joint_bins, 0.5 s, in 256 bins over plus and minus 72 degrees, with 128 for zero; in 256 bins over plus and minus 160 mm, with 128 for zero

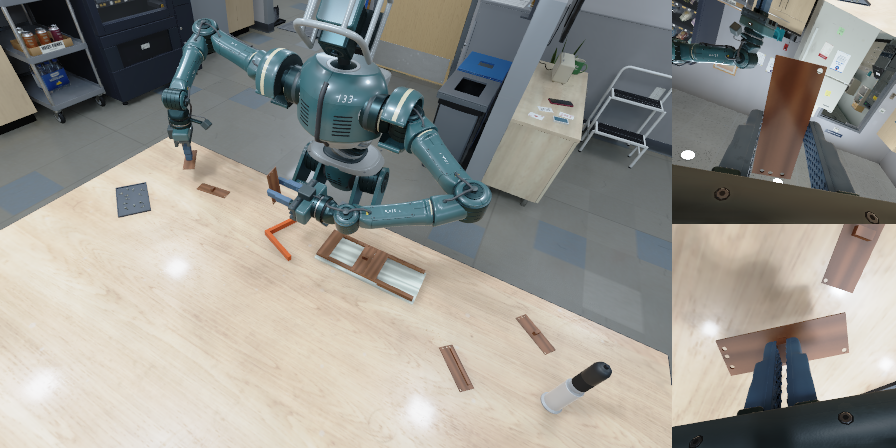R joints 40 103 -57 125 -91 71 -105, 290 -435 843, 0 0 -100, 77 64 0, 7. L joints 79 57 -96 115 6 32 -101, 399 25 998, 0 -100 0, 99 0 -17, 38. Torso joints 324. Base. Camera 977 467 1612, -64 -29 -71, -49 87 9

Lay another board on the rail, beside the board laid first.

128 128 128 128 128 128 128 1 128 128 128 128 128 128 128 79 128 127 192 128
